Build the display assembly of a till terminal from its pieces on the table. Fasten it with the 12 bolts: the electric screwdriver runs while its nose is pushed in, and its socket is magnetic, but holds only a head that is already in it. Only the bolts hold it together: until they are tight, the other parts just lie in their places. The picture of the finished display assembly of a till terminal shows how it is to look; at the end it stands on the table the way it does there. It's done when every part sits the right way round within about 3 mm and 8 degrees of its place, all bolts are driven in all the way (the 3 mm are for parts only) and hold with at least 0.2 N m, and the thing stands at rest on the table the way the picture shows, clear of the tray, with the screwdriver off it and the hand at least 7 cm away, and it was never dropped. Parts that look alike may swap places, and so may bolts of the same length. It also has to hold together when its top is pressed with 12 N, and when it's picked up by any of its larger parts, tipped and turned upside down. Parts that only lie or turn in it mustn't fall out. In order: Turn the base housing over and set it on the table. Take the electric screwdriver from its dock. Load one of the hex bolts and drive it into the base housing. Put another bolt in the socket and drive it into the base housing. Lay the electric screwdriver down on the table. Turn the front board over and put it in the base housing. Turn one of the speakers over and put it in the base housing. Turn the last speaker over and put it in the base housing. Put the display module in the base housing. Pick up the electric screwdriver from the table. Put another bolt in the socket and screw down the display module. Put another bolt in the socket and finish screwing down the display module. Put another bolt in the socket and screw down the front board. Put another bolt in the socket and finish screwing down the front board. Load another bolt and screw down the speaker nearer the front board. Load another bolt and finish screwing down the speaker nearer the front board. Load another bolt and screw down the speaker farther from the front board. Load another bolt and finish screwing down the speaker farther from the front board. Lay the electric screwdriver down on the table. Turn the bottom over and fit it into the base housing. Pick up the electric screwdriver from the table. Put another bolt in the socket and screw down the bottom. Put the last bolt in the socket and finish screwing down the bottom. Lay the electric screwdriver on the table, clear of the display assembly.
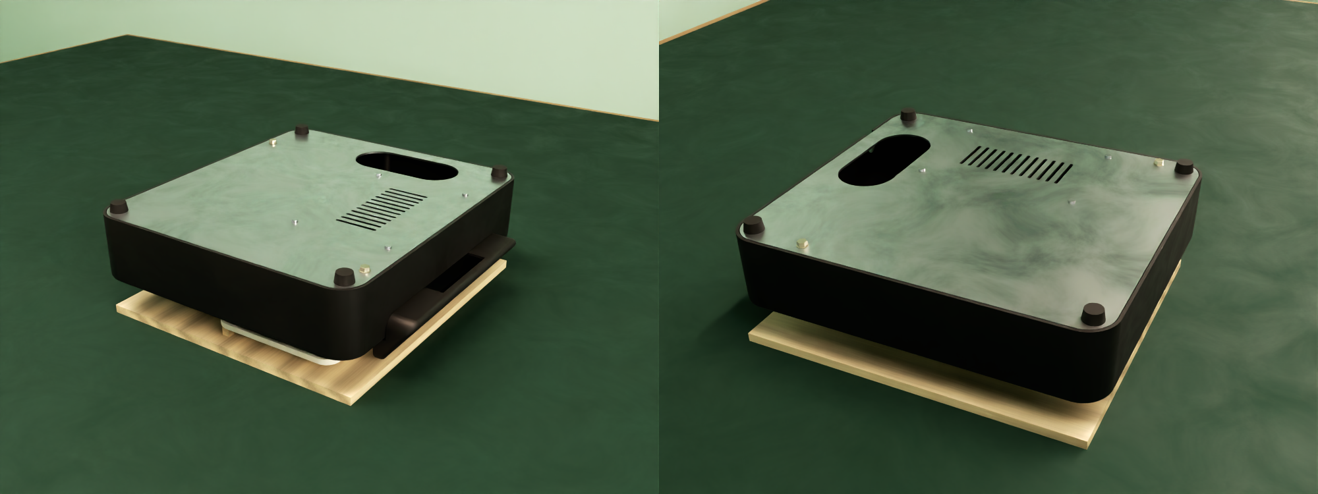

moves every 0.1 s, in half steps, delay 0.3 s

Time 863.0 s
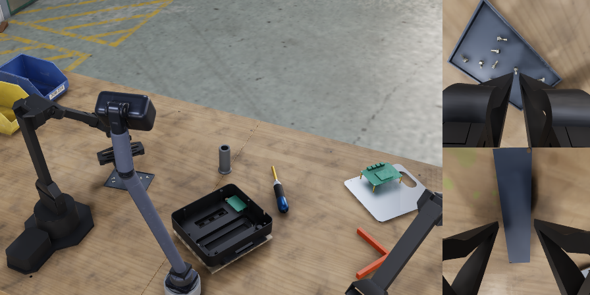C540 R688824532497600503401496515049 L412822599499600496411498454008

R501490506
hold
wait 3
L500498502502500498500
hold
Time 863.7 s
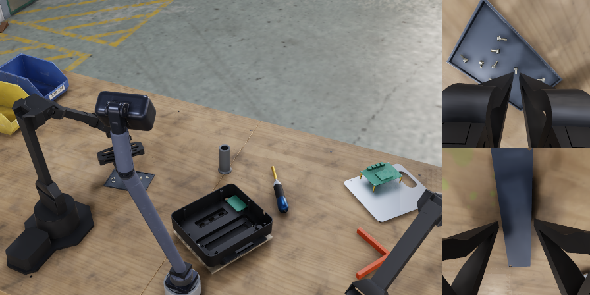C540 R688825532497600503401496515049 L412822599500600496411498454008

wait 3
R501490506502500498495
hold
hold
R503488506502500498495
hold
R503488506502500496495
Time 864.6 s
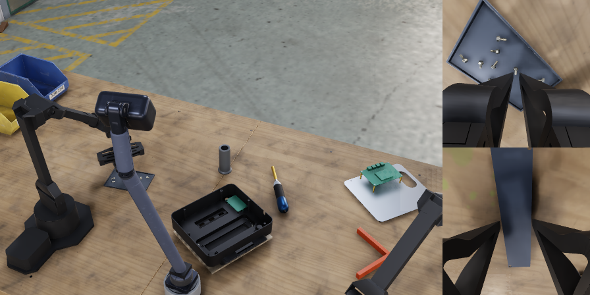C540 R688825532497600503401496515044 L412822599500600496411498454008

R503486506
hold
hold
R503486506502500496505
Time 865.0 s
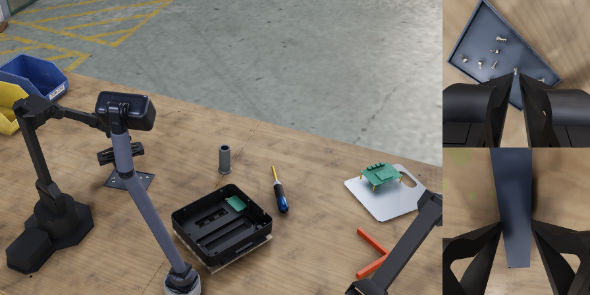C540 R688826532496600503401496515038 L412822599500600496411498454008

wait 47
R505462507504500496500
R507428507507500493500
R499408506
R487400505505502492500
R471404507505504492500
R457420508503506494500
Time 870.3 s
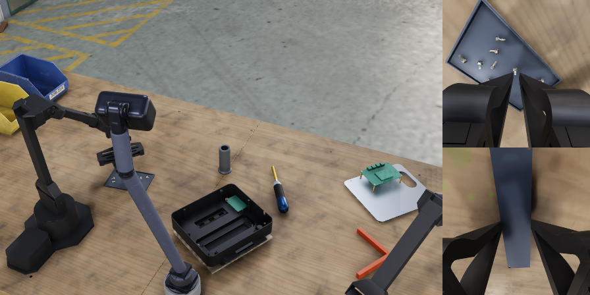C540 R688825531495600502401495515038 L412822599499600496411498454008

R447434509502506496500
R445440508502506496500
R435442507502506496500
R423442508502508496500
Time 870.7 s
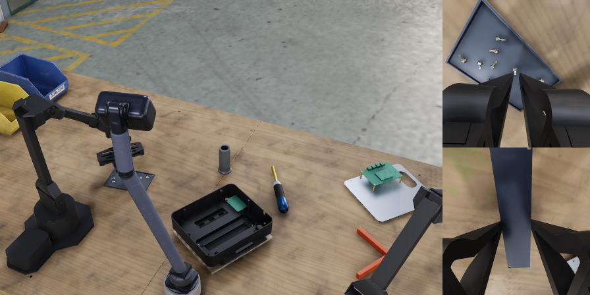C540 R683817531496600501402495518038 L412822598499600496411498454008

R402438510500510496500
R385434508498512498500
R371432505498512498500
R367434502496512500500
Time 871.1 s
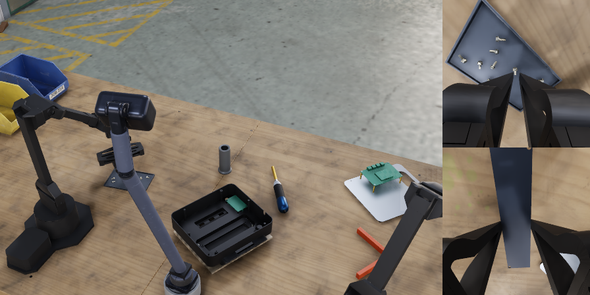C540 R671813531494600500403494523038 L412822598499600496411498454008

R369438501496512500500
R369444499494512499500
R367448498494514499500
R363450498494514497500
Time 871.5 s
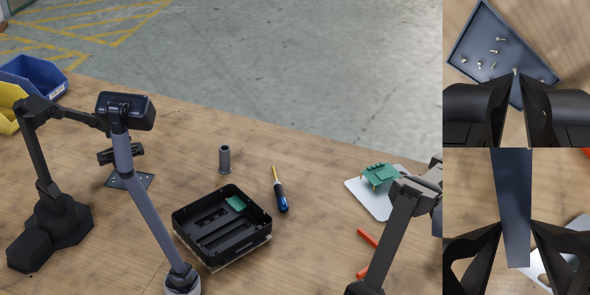C540 R651807532492600496405493531038 L412822598499600496411498454008

R361452498494512497500
R361454500494512497500
R361456500492512497500
R363458498492512497500
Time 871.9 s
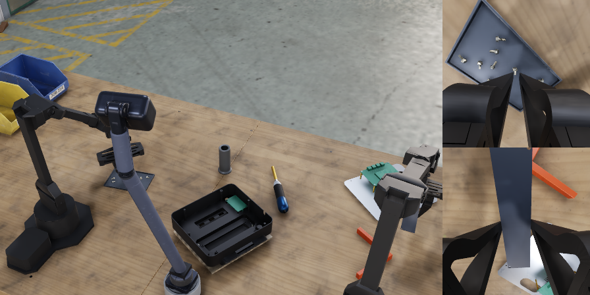C540 R629802532490599490409495540038 L412822598499600496411498454008

R364460496492512495500
R366462494493512493500
R366464496495510493500
R365464500495510493500
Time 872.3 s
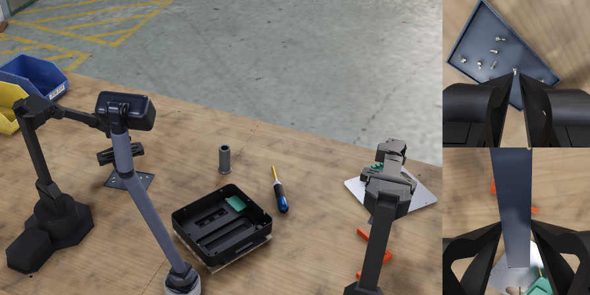C540 R607798532490598484412499548038 L412822598499600496411498454008

R365470502495510493500
R365478502491512491500
R365484504491510489500
R367490502489510489500
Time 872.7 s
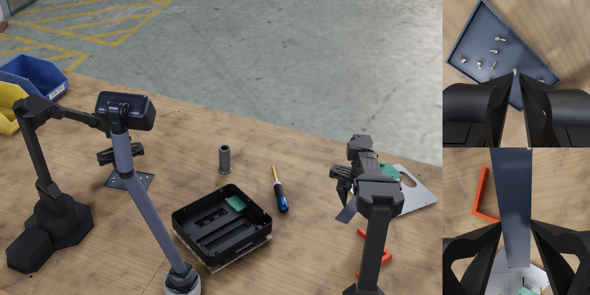C540 R585796532492597478416506554038 L412822598499600496411498454008

R365490502491510489500
R365488502493510487500
R363488502495510485500
R363488500495510485500
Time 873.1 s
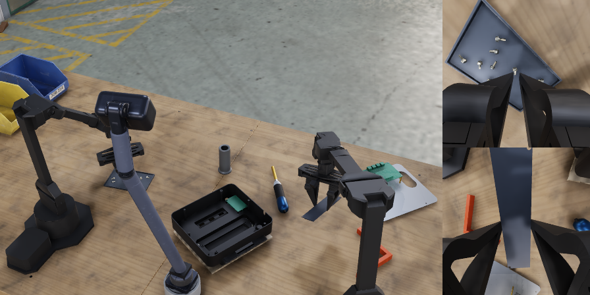C540 R564794531497596472421515560038 L412822598499600496411498454008

R363492498495508485500
R363496498495508485500
R363498498498508484500
R363498498500508484500
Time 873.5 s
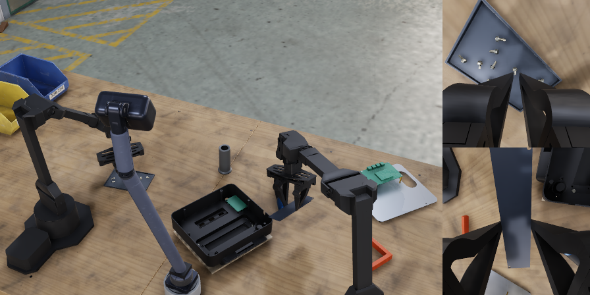C540 R542794531503594467428525564038 L412822598499600496411498454008

R365498498500508482500
R371498499500508482500
R384502498500508484500
R398508498501506486500
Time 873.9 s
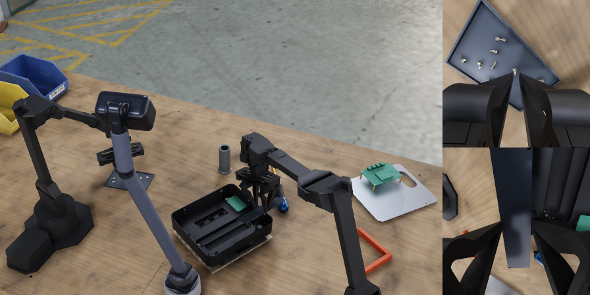C540 R521795531511593464435534568038 L412822598499600496411498454008

R422520498501504490500
R448534499501504494500
R474540499
R492538497502502500500
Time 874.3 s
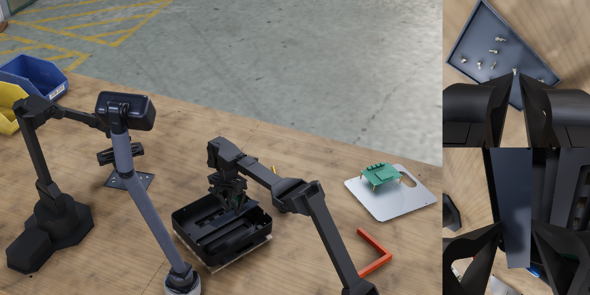C540 R503798530519591462442541570038 L412822598499600496411498454008

R500534496
R503530494
R502522496
R500516498
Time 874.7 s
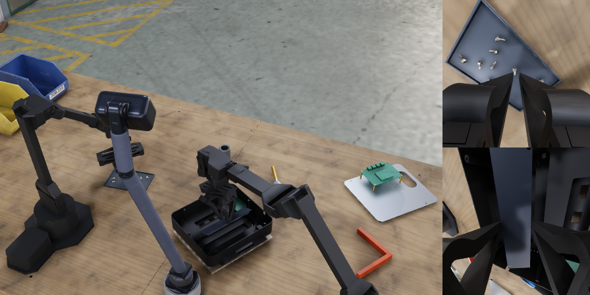C540 R498806530521590461444543571038 L412822598499600496411498454008

R500506500
R498496500
hold
hold
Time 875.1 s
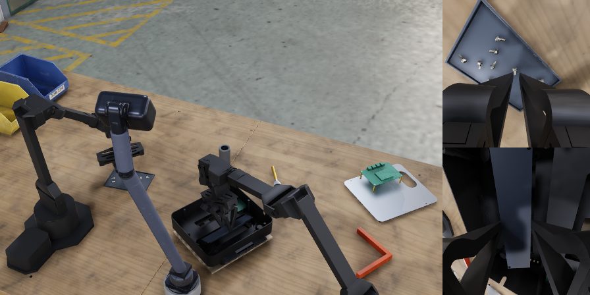C540 R499812529522590461444544570038 L412822598499600496411498454008

hold
hold
hold
hold
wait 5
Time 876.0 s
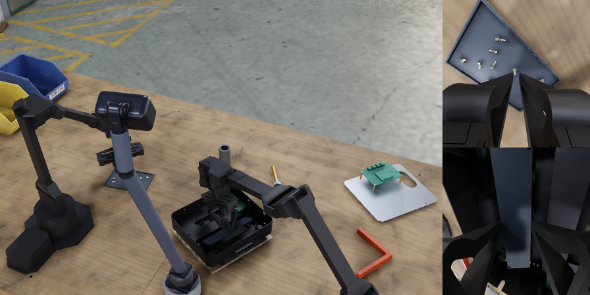C540 R499814529522589461444544570038 L412822598499600496411498454008

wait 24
R496484504
R496496504
R496508504504502502500
R496514504
R498512504502502502500
R495506506
R495500510504500504500
hold
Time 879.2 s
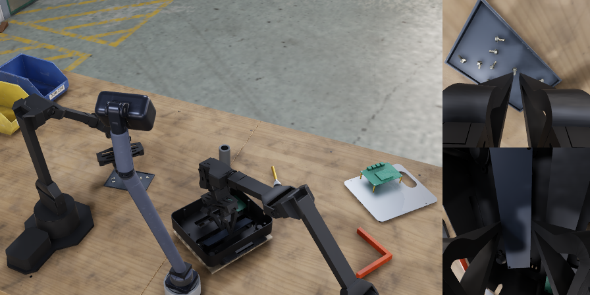C540 R499816529521590462445543571038 L412822598499600496411498454008

hold
hold
R495492510
hold
hold
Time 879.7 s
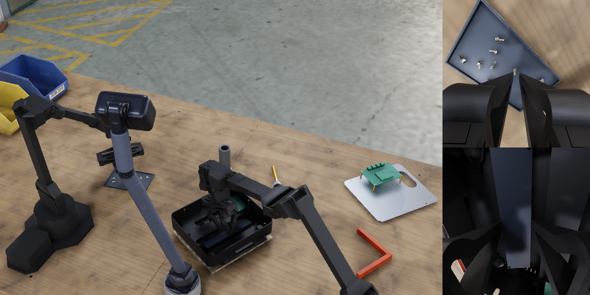C540 R499817529521590461444543571038 L412822598499600496411498454008

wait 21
R495492510504502504514
R495492510504502504505
hold
hold
hold
hold
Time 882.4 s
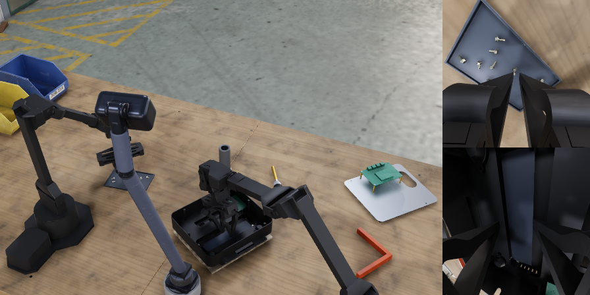C540 R499817528522589460445545570048 L412822598499600496411498454008

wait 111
R495492508504500502500
hold
hold
hold
hold
hold
hold
hold
hold
hold
hold
hold
hold
hold
hold
hold
hold
hold
hold
hold
hold
hold
hold
hold
hold
hold
hold
hold
hold
hold
hold
hold
hold
hold
hold
R495488508
R495458510506500505500
R493428511507500507500
R493412511506500505500
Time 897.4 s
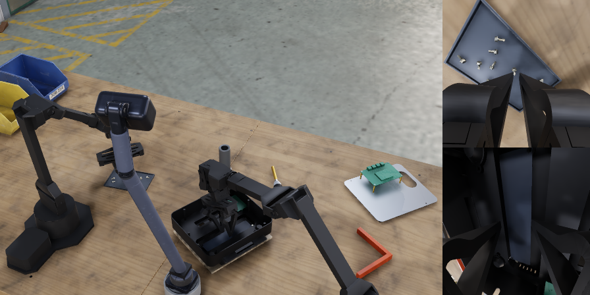C540 R499817529521590461445543571042 L412822598499600496411498454008

R495404514506500505505
R504394522509494511500
R513390531514490516500
R520404536516486520500
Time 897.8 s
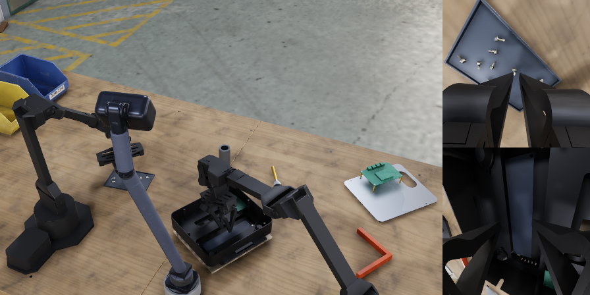C540 R498812530521590461444544571043 L412822598499600496411498454008

R525422535516488518500
R523444529514490516500
R522458522513490515503
R518464520513490515500
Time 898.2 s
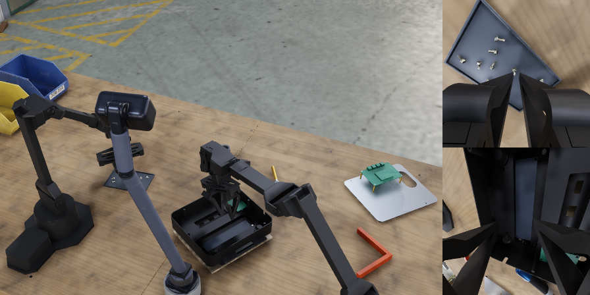C540 R500802533519592465438539568048 L412822598499600496411498454008

R518464520514492516495
R518464522515492514500
R520464522515492514500
R520464522513490513500
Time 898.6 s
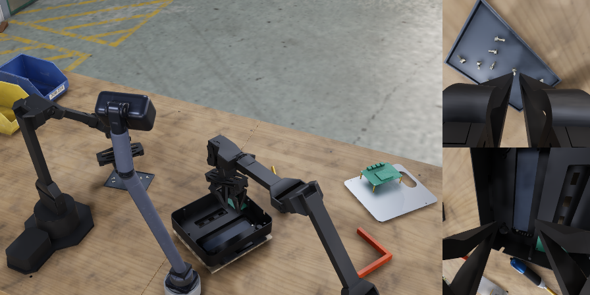C540 R504800537515594469432533565050 L412822598499600496411498454008

R522464524513490513500
R527464529516486516500
R535464536520482518500
R540464544524478519500
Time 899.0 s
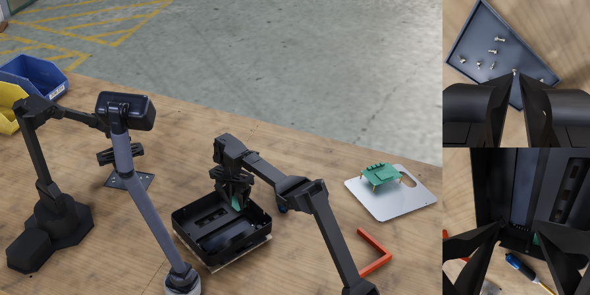C540 R506800540512596473427527562046 L412822598499600496411498454008

R545466549524476519500
R551468553528472519500
R556472560530468519500
R566476567536464518500
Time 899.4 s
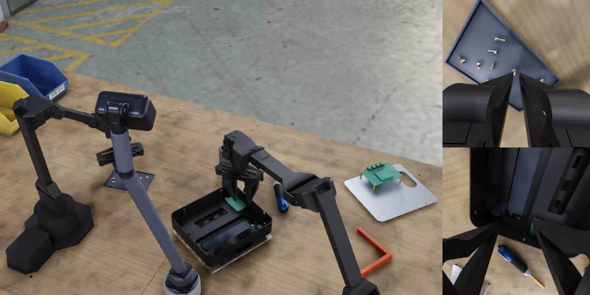C540 R512799545508598481418517555046 L412822598499600496411498454008

R573480576541458516500
R582488585545452513500
R589494592549448509500
R589502592552448503500
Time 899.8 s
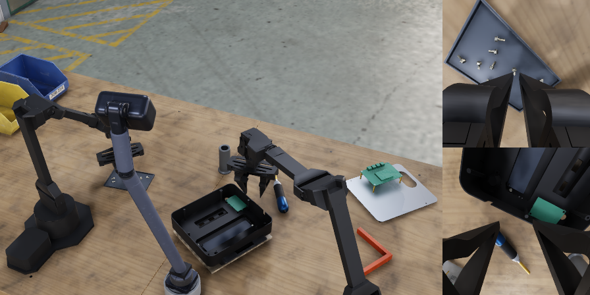C540 R521800554501600495408503538046 L412822598499600496411498454008

R584510587550452499500
R565528569538462498500
R545542549526474497500
R527540527
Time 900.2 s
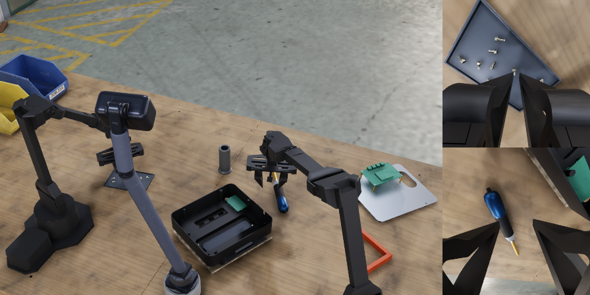C540 R535805567496598517400495508046 L412822598499600496411498454008

R513538513508494499500
R504522504
R502506504
hold
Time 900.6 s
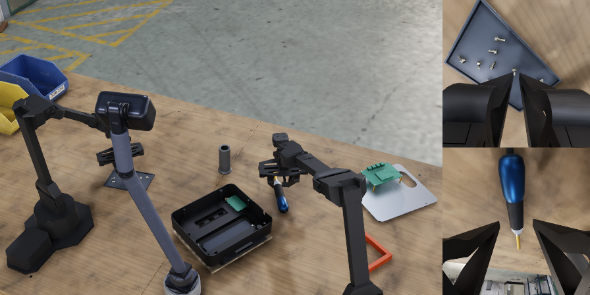C540 R542813574494596529400496492046 L412822598499600496411498454008

R502494504
hold
hold
hold
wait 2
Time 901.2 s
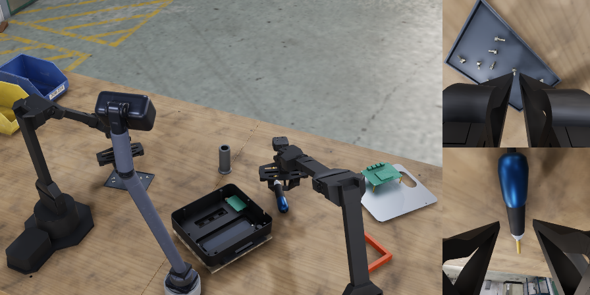C540 R542816574494595529400497492046 L412822598499600496411498454008

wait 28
R500496504
R500510504
R498528504502500502500
R498538504
R500540504502502502500
R502530504
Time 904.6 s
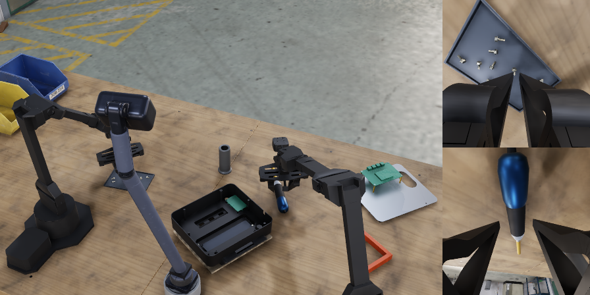C540 R542816574494595530400497492046 L412822598499600496411498454008

R504518504
hold
hold
hold
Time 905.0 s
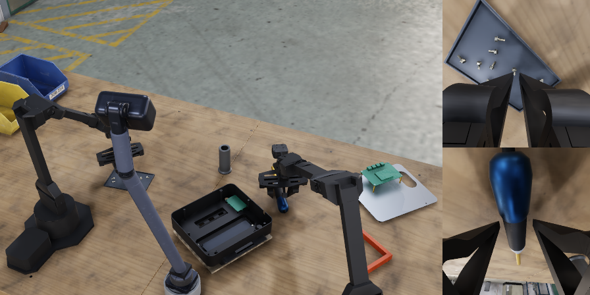C540 R542823574494595529400496492046 L412822598499600496411498454008

hold
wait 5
R501492506502500500460
R501492506502500500460
R501492506502500500460
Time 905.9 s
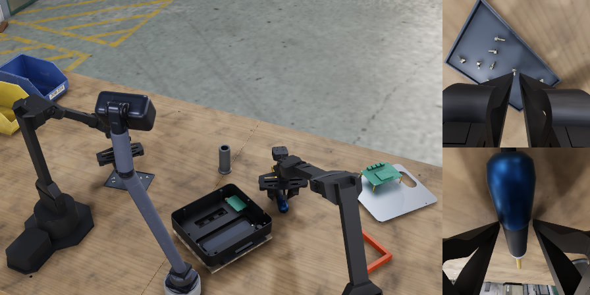C540 R542825574494595529400496492046 L412822598499600496411498454008

hold
R501490506
hold
hold
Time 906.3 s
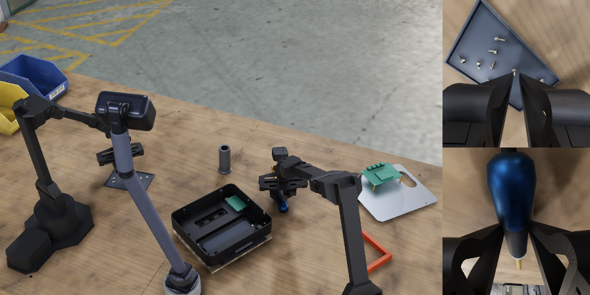C540 R542826574494596529400496492029 L412822598499600496411498454008

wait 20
R499470510506500503500
R496432516510500503500
R494402517512502505500
R492376519513504507500
R488360521514510516500
R482362518510520523500
R478368514505532533500
R473366513501546544500
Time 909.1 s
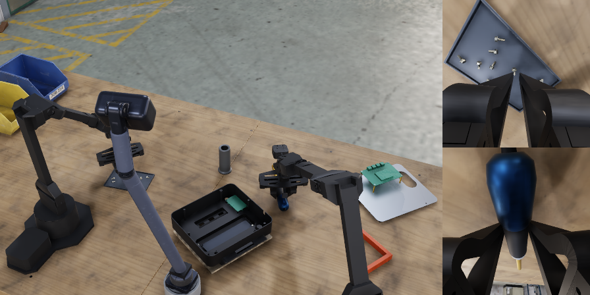C540 R542821574494596528400496493029 L412822598499600496411498454008

R467356513498558556500
R461340512493568566500
R455326511488574573500
R451316511486574577500
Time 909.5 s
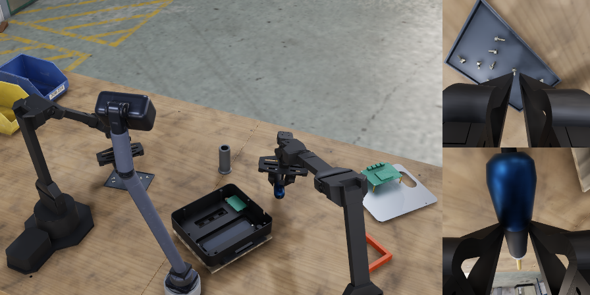C540 R539809574485595527402482509029 L412822598499600496411498454008

R451310509482572581500
R451306505478568582500
R454304499471564584500
R454302497469560585500
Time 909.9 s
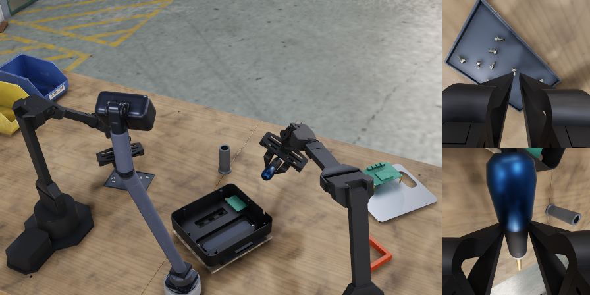C540 R533792575464589527427455551029 L412822598499600496411498454008

R452302493465552587500
R450300493463546589500
R453304491463538587500
R459314490466532581500
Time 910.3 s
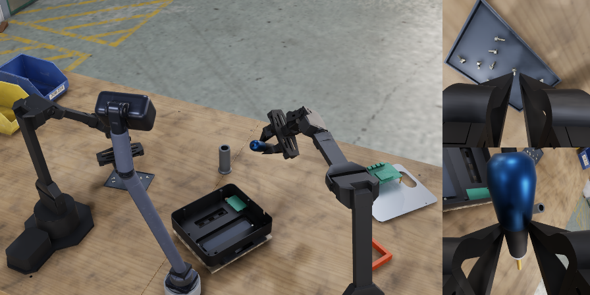C540 R525771576439574529477449583029 L412822598499600496411498454008

R465330486473524572500
R473348485478520560500
R480374484487514547500
R486408482495510532500
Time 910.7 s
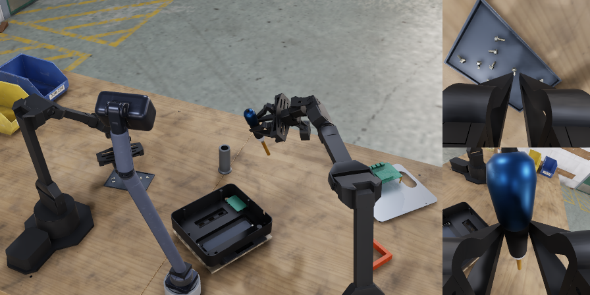C540 R518750577418549530520475595029 L412822598499600496411498454008

R490434481502506520500
R494448479
hold
hold
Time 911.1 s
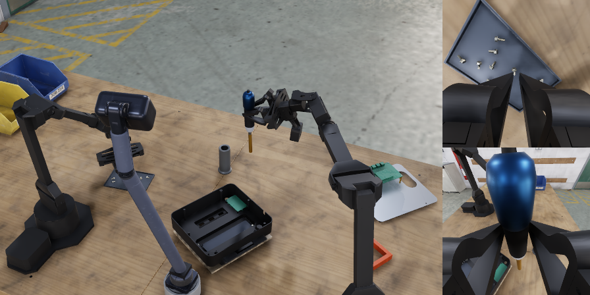C540 R514738577411532532533497594029 L412822598499600496411498454008

hold
hold
hold
hold
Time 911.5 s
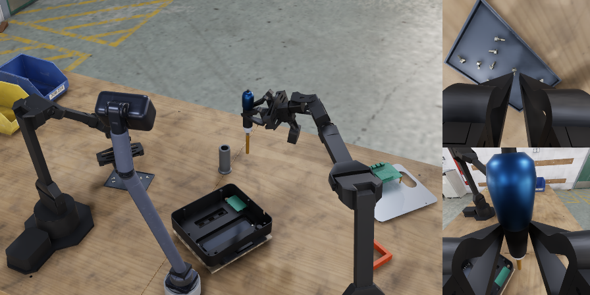C540 R513739577411530533535500594029 L412822598499600496411498454008

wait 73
R500448484 L504496504
R499450488 L506506505502496498500
R501454490 L508514503
R501456492 L506518503502494500500
L504516500
R501456492510500505500 L504512500
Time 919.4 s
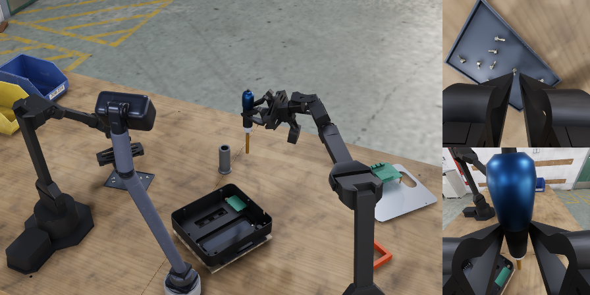C540 R513738577411530533535500594029 L412822599500600497411498454008

L502510500
hold
hold
hold
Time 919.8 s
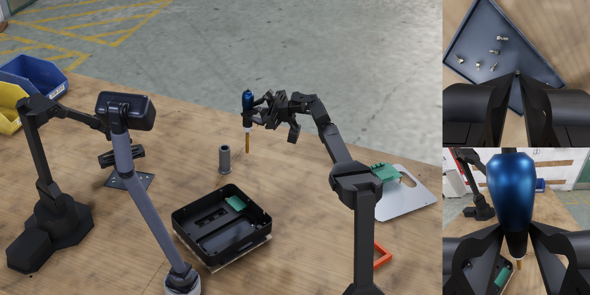C540 R513738577410530533534499594029 L412825599500600497413498451008

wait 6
L502502500500500498492
hold
hold
hold
hold
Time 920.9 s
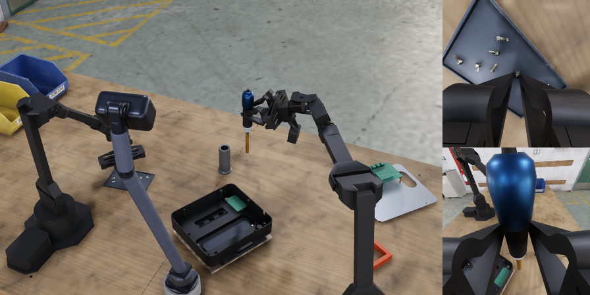C540 R513738577410530533534499594029 L413826599500600497413498451006

hold
hold
hold
hold
hold
hold
hold
hold
hold
hold
hold
hold
hold
hold
L500502500500500500500
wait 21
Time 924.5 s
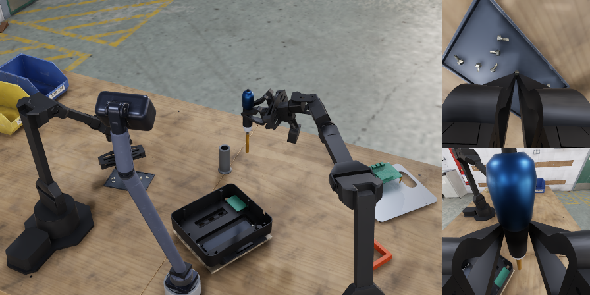C540 R513738577410530533534499594029 L413826599500600497413499451002

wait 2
L504486502502500498500
L510458505502500496500
L528440503497498490500
L558434500488494481500
L589440491477490469500
L616446482468486463500
L633448473460484456500
L644446470459482454500
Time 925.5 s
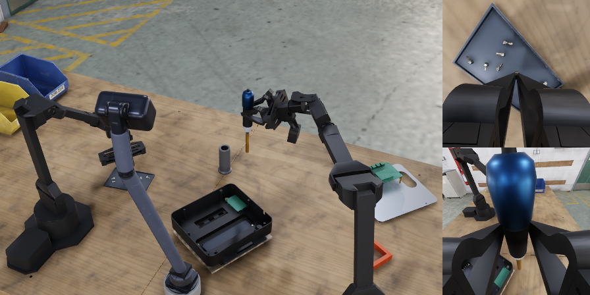C540 R513738577410530533534499594029 L415821598503600493413499450002

L648442471457482451500
L650440471457480451500
L648438473457480451500
L645438475457480451500
